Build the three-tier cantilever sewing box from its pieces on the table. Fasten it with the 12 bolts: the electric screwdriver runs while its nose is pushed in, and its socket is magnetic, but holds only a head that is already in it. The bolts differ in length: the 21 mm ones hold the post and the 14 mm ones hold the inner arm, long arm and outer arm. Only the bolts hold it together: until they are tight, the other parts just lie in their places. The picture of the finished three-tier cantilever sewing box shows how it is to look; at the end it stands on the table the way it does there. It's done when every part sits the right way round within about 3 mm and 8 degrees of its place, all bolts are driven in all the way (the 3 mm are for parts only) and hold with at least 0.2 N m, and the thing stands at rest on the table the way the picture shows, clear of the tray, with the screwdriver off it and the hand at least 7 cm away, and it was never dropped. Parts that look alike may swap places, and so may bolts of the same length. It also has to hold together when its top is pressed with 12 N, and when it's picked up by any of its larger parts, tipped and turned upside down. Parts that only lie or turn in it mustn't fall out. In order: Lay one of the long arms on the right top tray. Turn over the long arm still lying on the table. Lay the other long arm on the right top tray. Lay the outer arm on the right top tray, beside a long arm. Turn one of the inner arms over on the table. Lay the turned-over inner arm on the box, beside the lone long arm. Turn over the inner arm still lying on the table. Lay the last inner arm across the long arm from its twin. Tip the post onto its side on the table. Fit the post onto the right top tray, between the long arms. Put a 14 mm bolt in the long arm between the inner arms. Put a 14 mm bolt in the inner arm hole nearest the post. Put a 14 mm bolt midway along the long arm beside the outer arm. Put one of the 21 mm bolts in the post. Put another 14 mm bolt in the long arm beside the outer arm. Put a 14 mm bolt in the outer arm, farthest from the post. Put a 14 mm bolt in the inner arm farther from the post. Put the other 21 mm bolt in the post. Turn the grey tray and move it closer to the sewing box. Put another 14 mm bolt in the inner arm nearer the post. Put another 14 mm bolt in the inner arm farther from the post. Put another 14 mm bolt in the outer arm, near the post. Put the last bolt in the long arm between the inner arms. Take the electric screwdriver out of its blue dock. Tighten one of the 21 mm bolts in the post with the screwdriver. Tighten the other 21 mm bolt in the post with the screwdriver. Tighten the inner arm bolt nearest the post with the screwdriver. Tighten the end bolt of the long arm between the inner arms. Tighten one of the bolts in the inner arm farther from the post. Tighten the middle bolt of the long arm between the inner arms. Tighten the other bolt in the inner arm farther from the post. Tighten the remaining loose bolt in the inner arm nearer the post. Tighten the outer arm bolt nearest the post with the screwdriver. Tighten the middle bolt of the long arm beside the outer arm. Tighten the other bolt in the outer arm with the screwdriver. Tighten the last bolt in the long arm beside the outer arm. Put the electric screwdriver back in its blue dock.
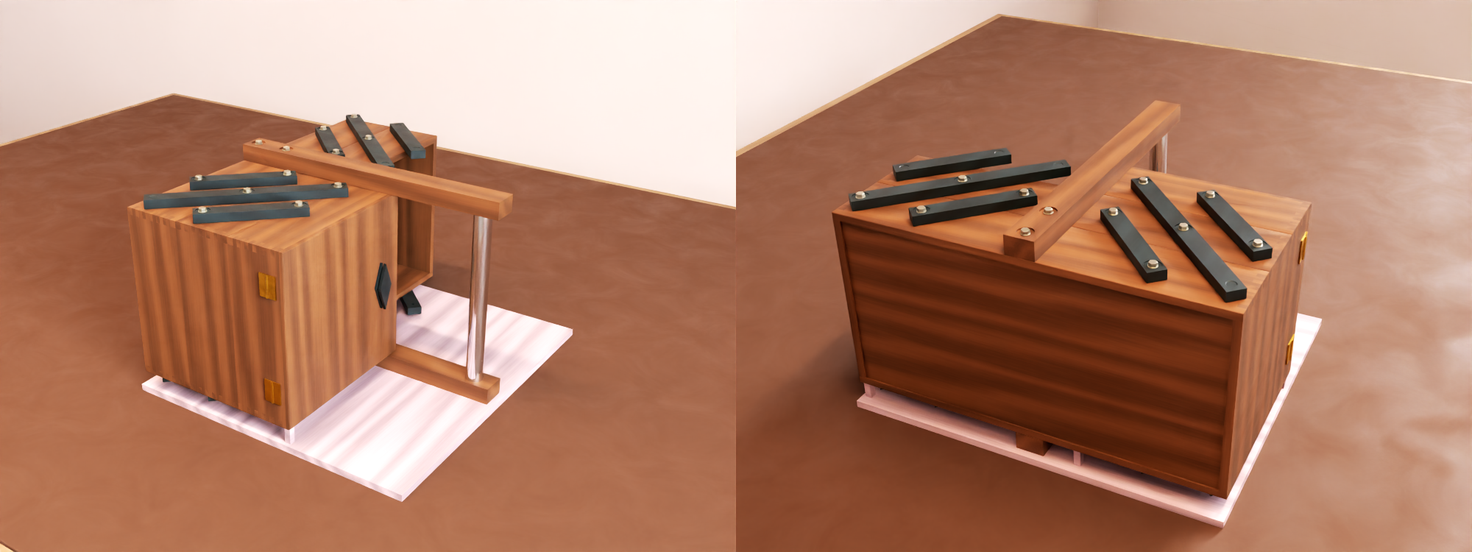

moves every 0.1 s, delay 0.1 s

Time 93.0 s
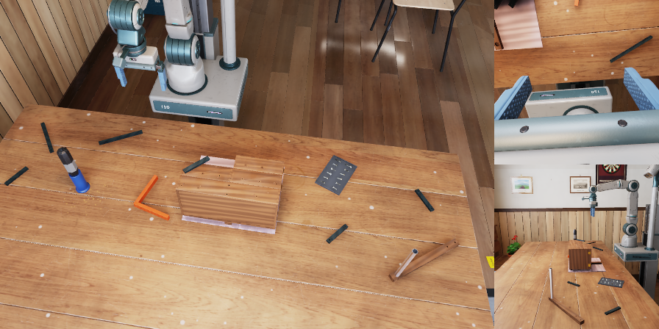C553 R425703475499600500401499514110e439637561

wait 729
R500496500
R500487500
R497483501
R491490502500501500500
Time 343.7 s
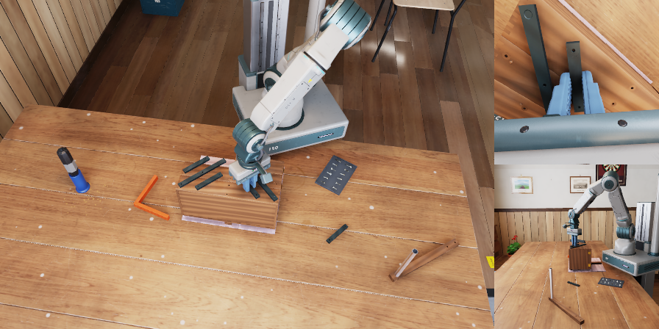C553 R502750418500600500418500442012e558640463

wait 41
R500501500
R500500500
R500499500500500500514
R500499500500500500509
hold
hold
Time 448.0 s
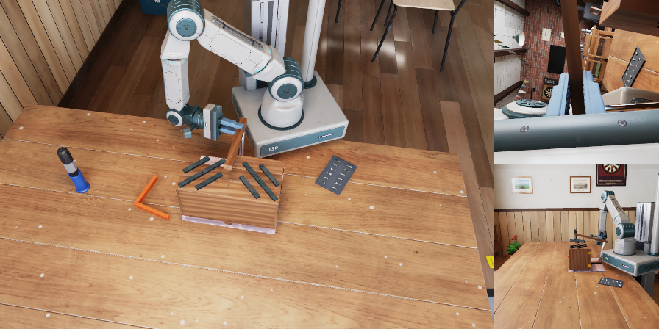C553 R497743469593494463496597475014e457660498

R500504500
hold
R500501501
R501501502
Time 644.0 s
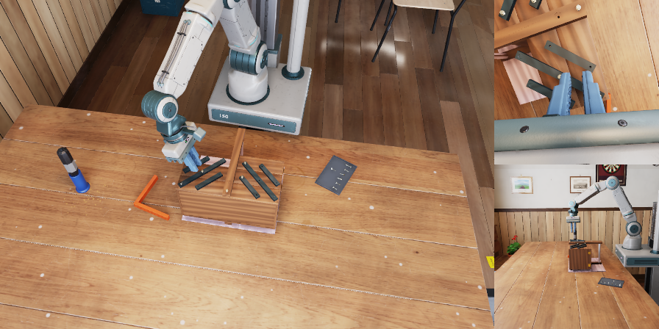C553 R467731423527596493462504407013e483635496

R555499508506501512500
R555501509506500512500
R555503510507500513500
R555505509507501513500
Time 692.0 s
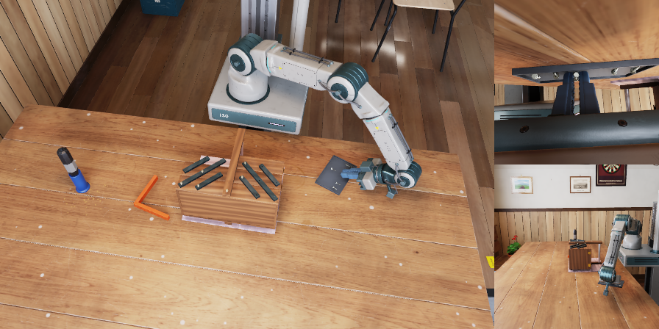C553 R585791462430557542449500414006e574700479

R491459496499498488500
R484454494498496481500
R475454492498495477500
R469457490498494476500
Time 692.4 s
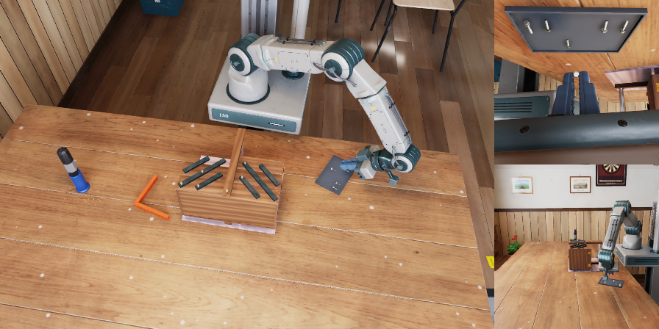C553 R581775461440570538453508412006e566680480

R465459488497494476500
R463461488496493477500
R461463488496493477500
R460466487495492477500
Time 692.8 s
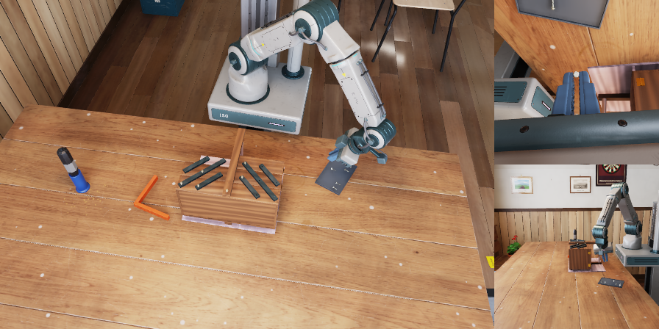C553 R567759456463588530466518408006e544653485

R457467486494492477500
R456469486494492478500
R454472486494492478500
R453475485493491478500
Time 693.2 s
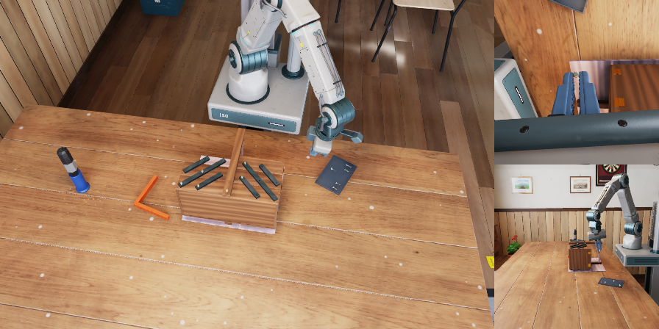C553 R550746450490597521483519403006e521636495

R453477484491491478500
R452480484491491479500
R450484484490492479500
R451488484490492480500
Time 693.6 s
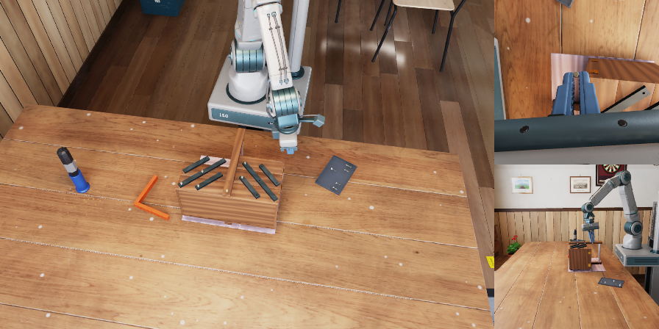C553 R531737444519598511500511401006e505629507

R454495486490493482500
R461504488492493486500
R472514492494496491500
R482519495497498495500e492505482
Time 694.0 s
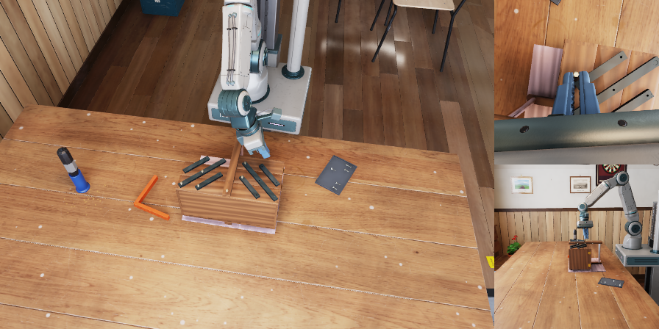C553 R513736438541591502510498401006e496629508

R492518498499499498500
R497513499
R499507500
hold
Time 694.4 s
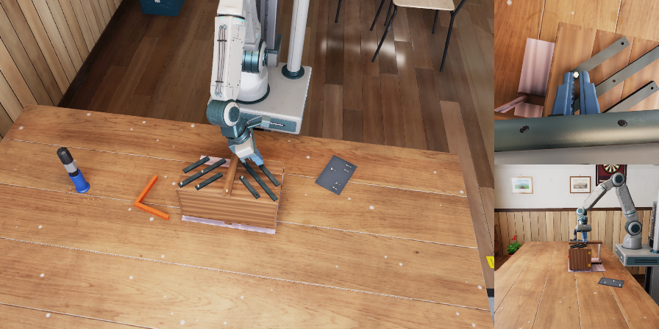C553 R510743437543590501511496401006e493631502

hold
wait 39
R500502500
R501505500
R501507500501500500500
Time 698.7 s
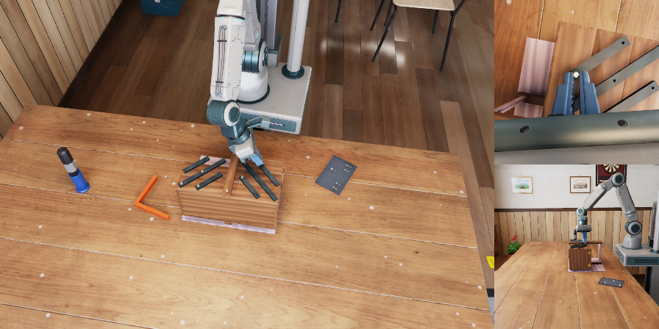C553 R510743437543590501511496401006e493631501

R501507500
R500505500
R500503500
hold
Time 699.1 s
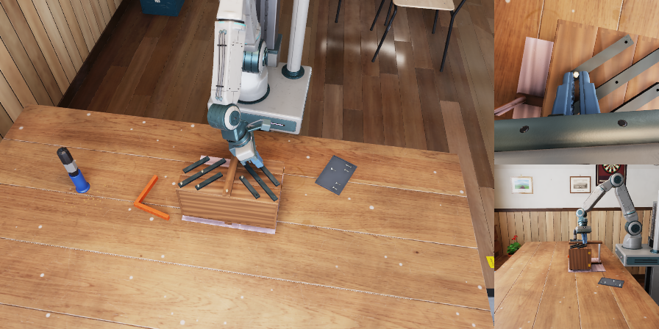C553 R510746437543590502511496401006e493632499

R500501500
hold
R500501500
hold
R500501500
hold
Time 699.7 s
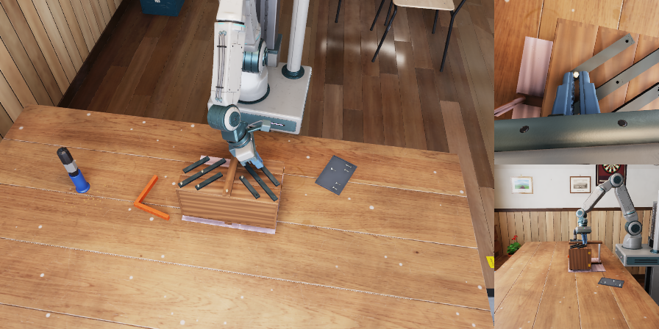C553 R510746437543590502511496401006e493632499

hold
R500501500
R500502500
R500502500
hold
